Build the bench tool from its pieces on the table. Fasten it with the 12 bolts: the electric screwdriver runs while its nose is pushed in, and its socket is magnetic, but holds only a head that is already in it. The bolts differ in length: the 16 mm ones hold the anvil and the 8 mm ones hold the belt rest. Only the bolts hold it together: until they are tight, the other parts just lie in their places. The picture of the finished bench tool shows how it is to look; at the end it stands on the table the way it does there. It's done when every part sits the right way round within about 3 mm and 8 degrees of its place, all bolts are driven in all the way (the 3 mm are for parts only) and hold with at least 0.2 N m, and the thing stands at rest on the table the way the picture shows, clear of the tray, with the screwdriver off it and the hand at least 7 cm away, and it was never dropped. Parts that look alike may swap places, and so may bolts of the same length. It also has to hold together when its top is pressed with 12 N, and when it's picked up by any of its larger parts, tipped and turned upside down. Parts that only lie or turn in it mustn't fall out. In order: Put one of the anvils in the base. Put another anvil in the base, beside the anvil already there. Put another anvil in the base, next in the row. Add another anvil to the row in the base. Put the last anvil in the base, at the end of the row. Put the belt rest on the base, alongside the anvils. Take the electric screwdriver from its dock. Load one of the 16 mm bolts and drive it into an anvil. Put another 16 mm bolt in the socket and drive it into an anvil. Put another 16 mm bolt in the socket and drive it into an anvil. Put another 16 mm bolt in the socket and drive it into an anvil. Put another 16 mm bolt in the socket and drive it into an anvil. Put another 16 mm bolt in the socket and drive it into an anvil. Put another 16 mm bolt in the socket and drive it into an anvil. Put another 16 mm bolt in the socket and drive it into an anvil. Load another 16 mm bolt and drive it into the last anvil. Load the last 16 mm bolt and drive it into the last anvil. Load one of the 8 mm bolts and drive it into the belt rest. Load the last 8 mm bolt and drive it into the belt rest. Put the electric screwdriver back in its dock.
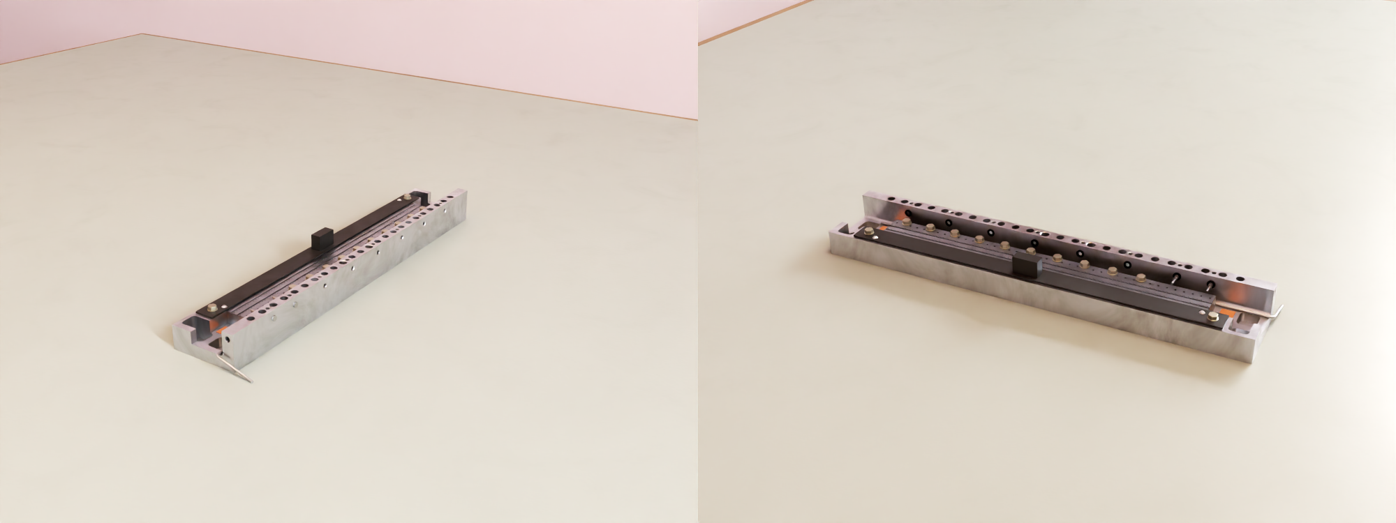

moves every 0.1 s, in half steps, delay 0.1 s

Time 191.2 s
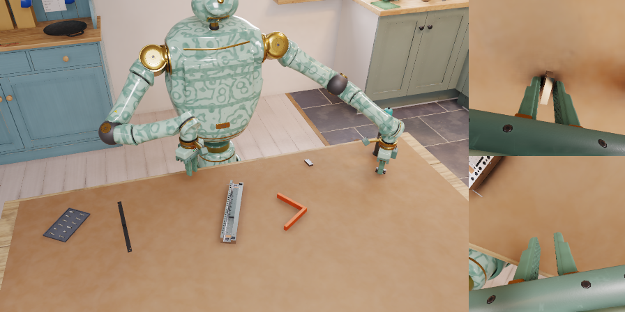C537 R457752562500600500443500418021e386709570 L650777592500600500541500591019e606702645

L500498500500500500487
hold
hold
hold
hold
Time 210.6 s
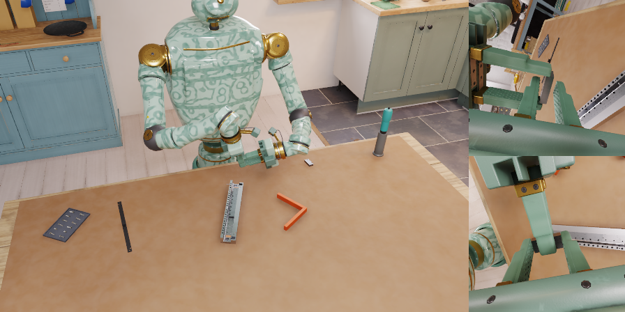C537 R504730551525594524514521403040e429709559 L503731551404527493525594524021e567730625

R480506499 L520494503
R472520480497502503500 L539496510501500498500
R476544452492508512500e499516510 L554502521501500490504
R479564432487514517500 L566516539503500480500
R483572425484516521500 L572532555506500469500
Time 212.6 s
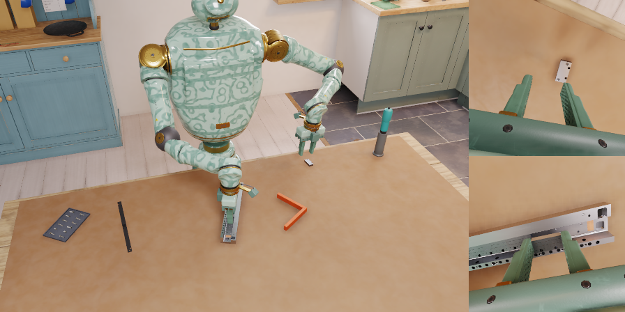C537 R494770520500600499488499401040e437715566 L574764606494600499592506539041e606698671

L515542512
L505526505
L499510502
hold
L500500500
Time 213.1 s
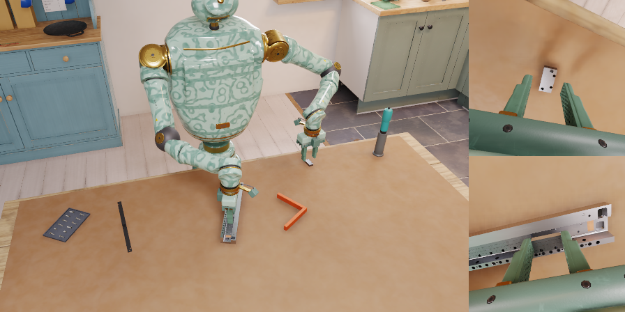C537 R494771520500600499488499401040e437715566 L577772609500600500592500540041e604701674

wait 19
R500500500
R499504502
R501508502
R501510502
R500508500
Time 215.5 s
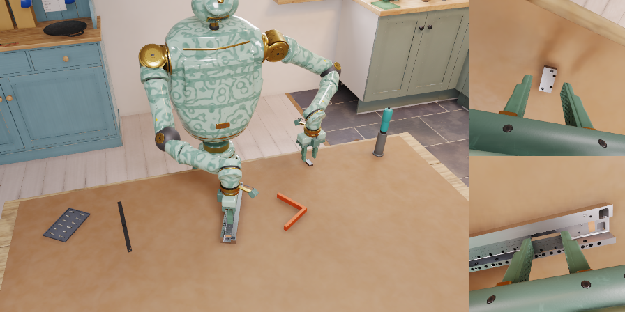C537 R494772520500600499488499401040e437715566 L577772609500600500592500540041e604701674

R500506500
R499504502
R501504502
R502504501
R502502501
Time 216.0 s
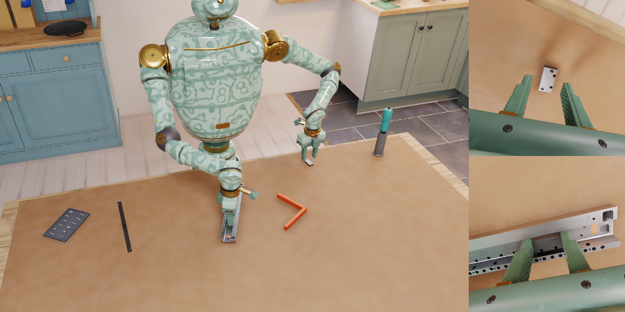C537 R494774520500600499488499401040e438715566 L577772609500600500592500540041e604701674

R501500502
R501500502
hold
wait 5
R500500500
R502498499498500499514
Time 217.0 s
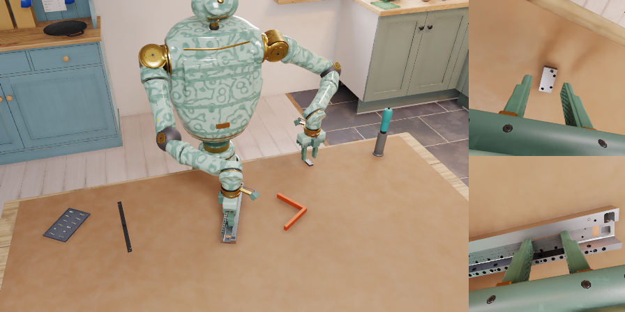C537 R494774520500600499488499401040e438715566 L577772609500600500592500540041e604701674

R502498499498500499503
R500500500
hold
hold
hold
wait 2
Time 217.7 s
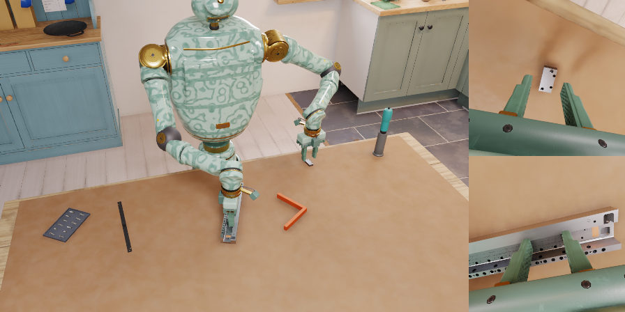C537 R495774520500600499488499401043e438715566 L577772609500600500592500540041e604701674

hold
hold
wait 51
L499508502499500498500
L499516502499500498493e488518507
L499522502
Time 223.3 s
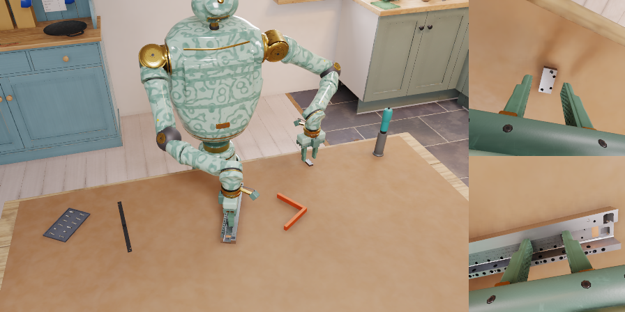C537 R495774520500600499488499401043e438715566 L577773609500600500592500540038e604701674

L501524502500500500496
L501518502
L502510501
L500506500
hold
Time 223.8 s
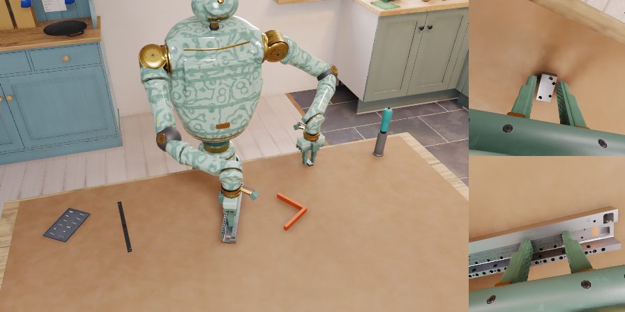C537 R495774520500600499488499401043e438715566 L578778609501600500592500540030e601705675

hold
L500498500500500500484
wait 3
L500500500500500500493
L500500500500500500504
hold
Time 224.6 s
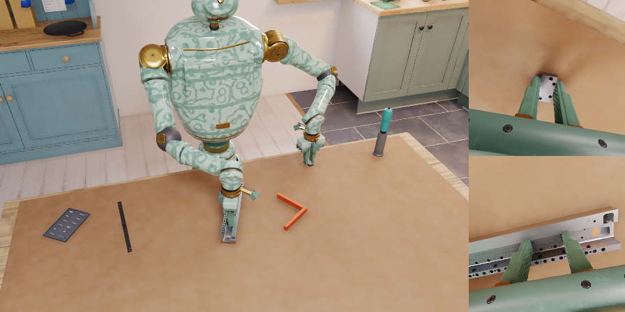C537 R495774520500600499488499401043e438715566 L578778609500600500592500540019e601705675

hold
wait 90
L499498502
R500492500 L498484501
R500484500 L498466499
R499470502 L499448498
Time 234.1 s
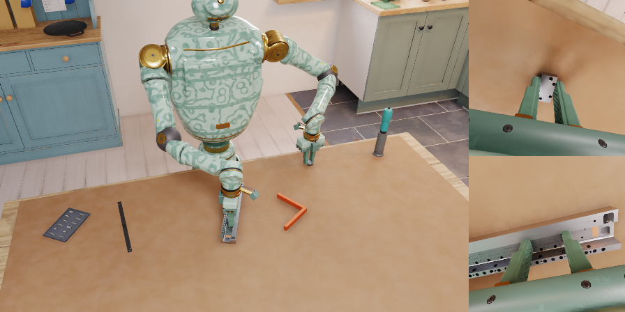C537 R495773520500600499489499401043e438715566 L578777609500600500592500540019e602704675

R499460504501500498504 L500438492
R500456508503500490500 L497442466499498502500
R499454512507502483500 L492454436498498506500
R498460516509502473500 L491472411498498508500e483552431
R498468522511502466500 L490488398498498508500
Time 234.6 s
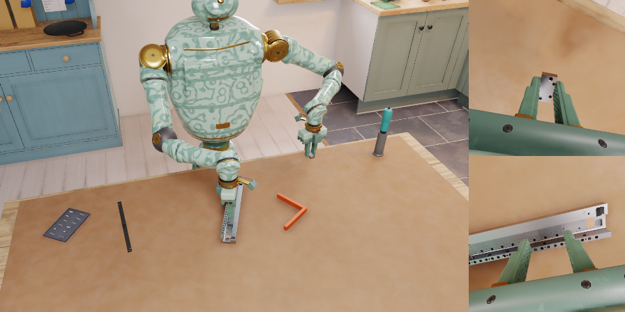C537 R495763522507600500488501401047e434716565 L577763602499600499591502541019e606701668

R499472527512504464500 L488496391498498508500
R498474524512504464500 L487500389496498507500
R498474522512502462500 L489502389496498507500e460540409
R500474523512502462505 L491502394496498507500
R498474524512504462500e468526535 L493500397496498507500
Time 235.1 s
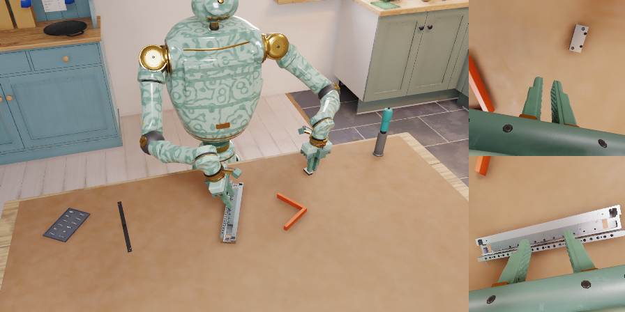C537 R494755528540591509488515402047e421722570 L574762573491600498590509542013e598714643

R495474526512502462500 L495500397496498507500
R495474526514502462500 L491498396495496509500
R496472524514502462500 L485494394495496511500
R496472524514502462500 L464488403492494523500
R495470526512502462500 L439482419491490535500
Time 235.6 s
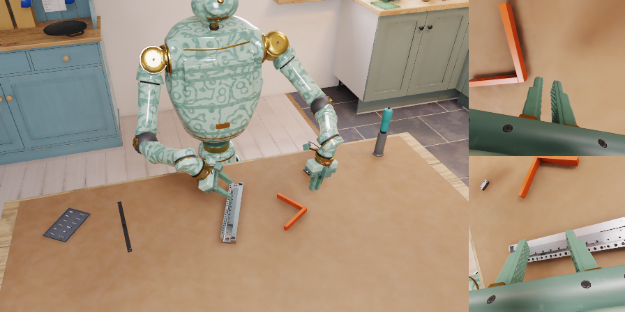C537 R493748534569571518493530405052e412728579 L571761544482598496588518544013e586715618

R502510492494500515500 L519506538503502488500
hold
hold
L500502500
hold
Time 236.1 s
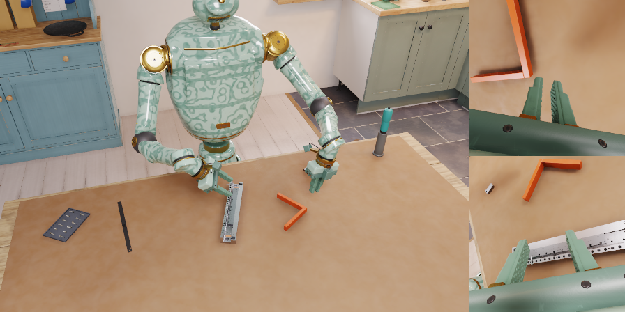C537 R494747535569570517493530405052e412728579 L572761544481598496588519544013e586714618

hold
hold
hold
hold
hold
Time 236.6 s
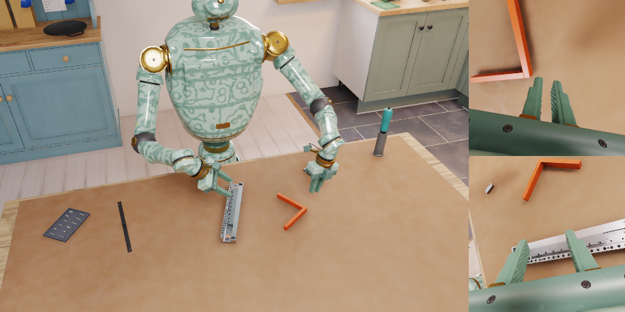C537 R494748534569570517493530405052e411728579 L571761543482598496588518544013e586714618

hold
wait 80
L499498502500500500504
L500500515501500498500
L500504537501500496505
L502504563500500494500
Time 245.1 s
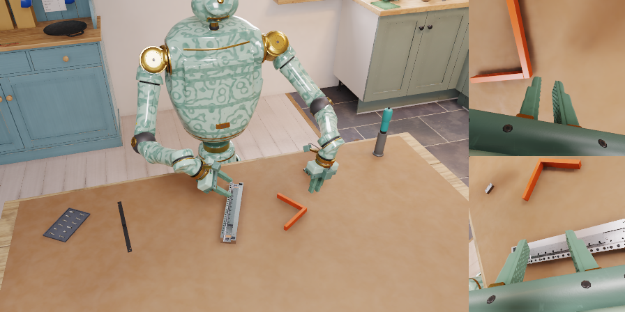C537 R493748534569570517493530405052e411728579 L571761544482598496588518544017e587714619

L505502582500500492506
L507504591503502490500e532502575
L508508593505502491505
L508510593505500491500
L506510595505500491506
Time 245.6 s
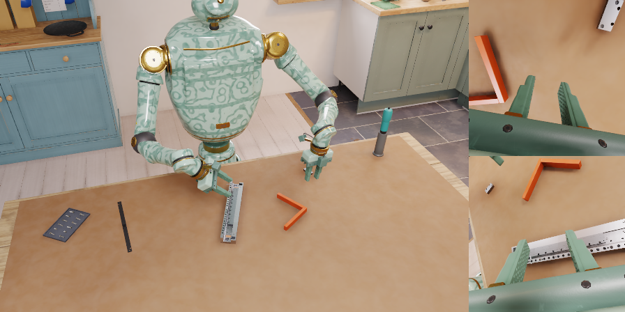C537 R493748534569570517493530405052e412728579 L573762565490599497589510543033e595715637

L504508594503500490500e525482575
L504506592503500490500
L504516578505500491500
L506532555
L504538532503500497500
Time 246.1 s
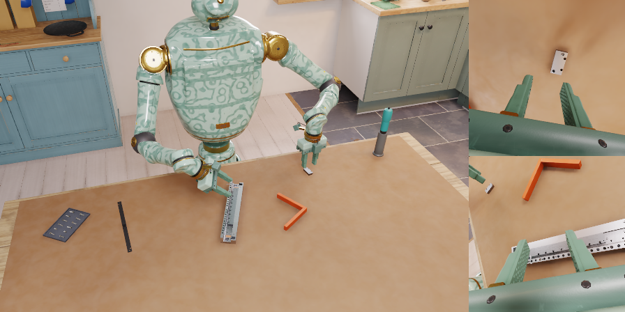C537 R493747534569570517493530405052e411728579 L574765589499600499590501544039e602710657

L502532515501500498505
L500520506
L501508502500500500497
hold
hold
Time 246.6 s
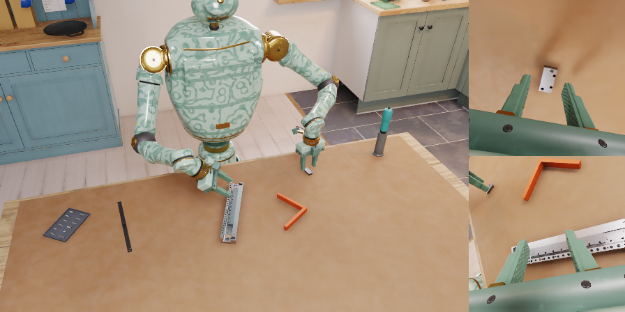C537 R493748534569570517493530405052e411728579 L574772594500600499590500544041e601711661

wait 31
L500506500
L502514501500500500492e489512503
L500520500
L499522502500498500490
L499518502
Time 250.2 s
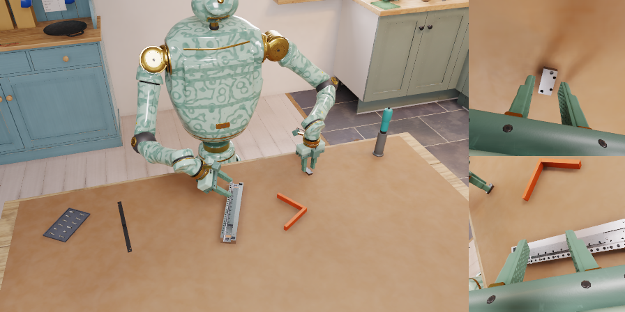C537 R493748534569570517493530405052e411728579 L575775594500600500590500544033e599713662

L498512499
L500506500
hold
hold
L498500501500500500485
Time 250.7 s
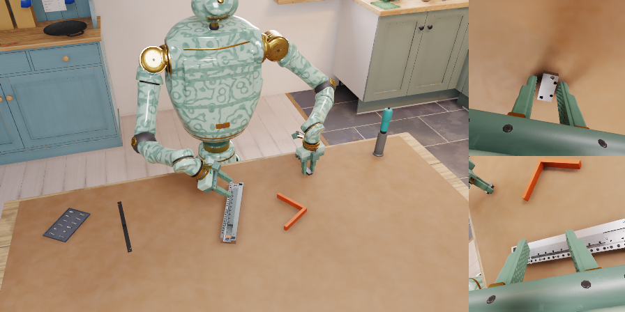C537 R493748534569570517493530405052e411728579 L575778594500600500589500545029e598714662

hold
L500498500
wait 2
L500500500500500500493
L500500500500500500504
hold
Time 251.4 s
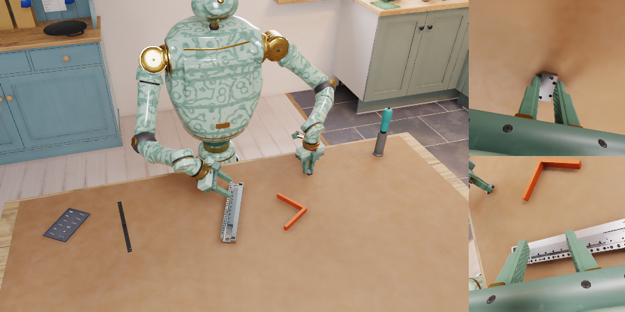C537 R493748534569570517493530405052e411728579 L575778594500600500590500545019e598714662

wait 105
L499498502
R499494504503502495500e502506507 L499484502
R496490507509504490504 L499468502
R495486511513506483500 L498450499
R496480515516508478500 L495436495499500504500
R495478517519508476500 L474434483498494516500
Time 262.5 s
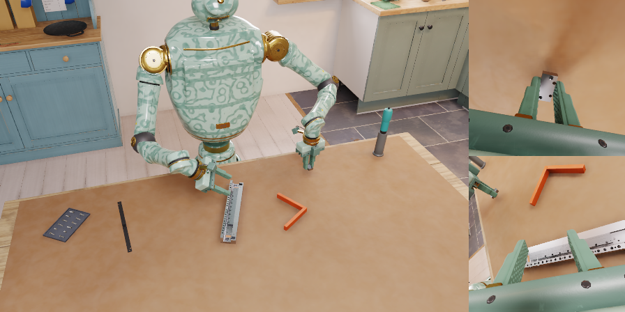C537 R493745536576562520493538408056e411729582 L574770593500600499589500545019e600711661

R495476517519508476500 L448438469494486531500
R495476517521508477500 L427448455492480545500e492514483
R493478517521506477503 L412458449492478554500
R494480515521506475500 L405462445493478558500
R494480513521504475500e503512526 L403458445495478559500e464542480
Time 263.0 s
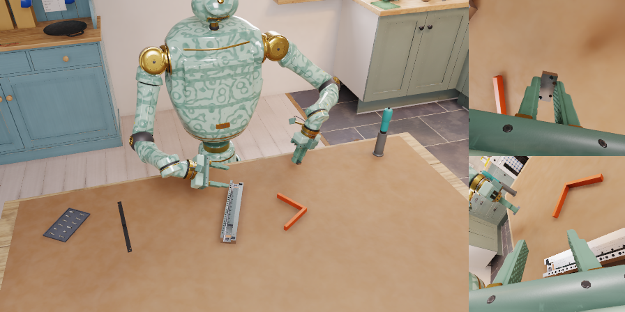C537 R491739541589540523497555417059e407732588 L557756583466593491576533556019e601711657

R494480513521504477496 L403460445496478561500
R494478515521504477497 L404466443498478562500
R494478515521502477500 L405464443500482560500
R496478515523502477500 L405456445502484561500e435552472
R504480518520500479500 L404454447504486561500
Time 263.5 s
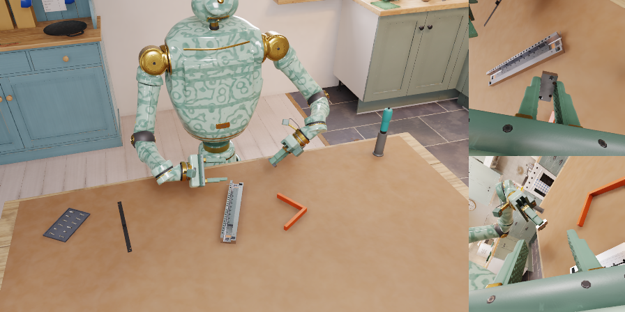C537 R490734544596514526509570429056e407735595 L531746568424562480536566567019e589723650

R513482520518500480500 L404456449506486564500
R522486516512500487500 L409456446508490564500
R527494514 L415458448508492562500
R527498509 L429466456507494552500
R519500505 L450476470505496536500
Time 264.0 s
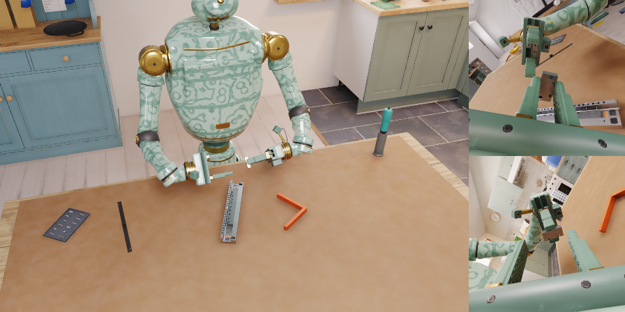C537 R495730548597500526517576438056e410737599 L507734554404512475490568573019e569734641

R511500505500500500500 L473486484503498519500
hold
hold
L500500500
hold
hold
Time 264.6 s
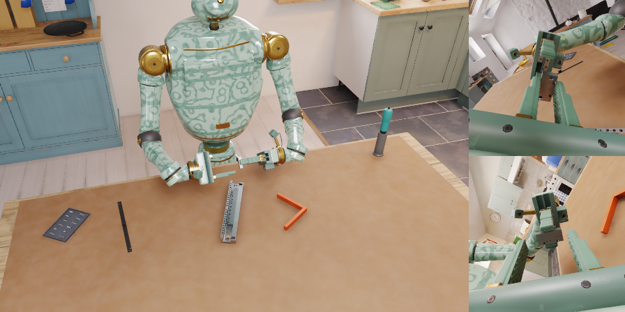C537 R497730549597500526517576438056e412738599 L502732551403501474480564574019e561737638

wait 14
R502500501500500500503
R508502502
R513502506499500498494
R519502507499498498500
R521502508
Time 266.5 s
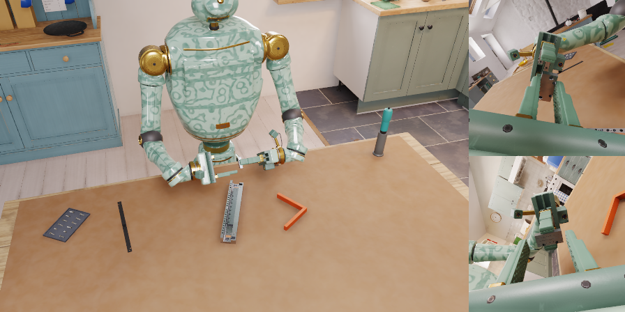C537 R499731550596499526518576437051e413738600 L502732551403501474481565574019e561737637

R517502507
R511502505498500499500
hold
R500498500500500500503
R500498500500500500483
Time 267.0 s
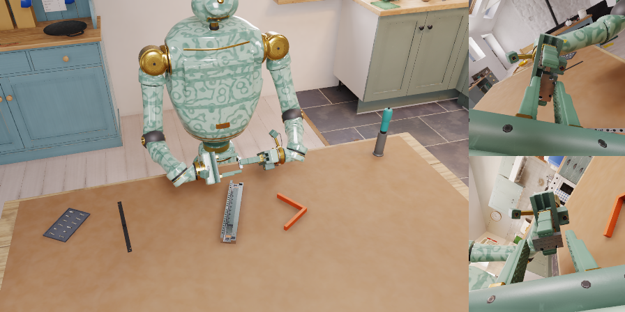C537 R502731551596499527519575437051e416738600 L502732551403501474481565574019e561737637

hold
hold
hold
hold
R499498502500500500493
hold
L500500500500500500500
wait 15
L500500500500500500515
L500500500500500500512
hold
R499498502501498498500
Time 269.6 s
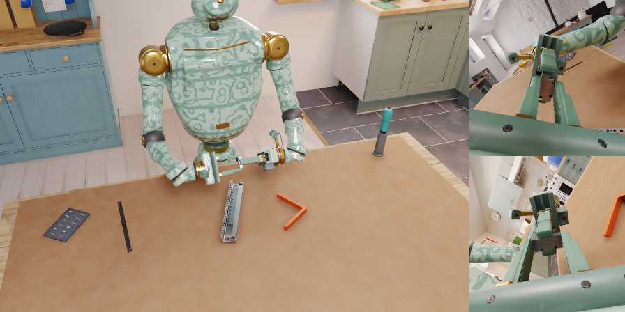C537 R502731551596499527518575437040e416738600 L502732551403500474481565574019e561737637

hold
hold
hold
hold
R490500497e501500502 L510496503
